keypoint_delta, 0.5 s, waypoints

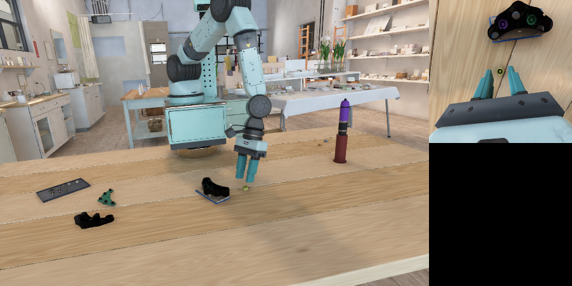R 78 348 753, -23 95 -19, -65 0 76, 34. Camera 392, -2 29 96, 100 6 0

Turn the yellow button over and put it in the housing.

R477492479552512546551511546
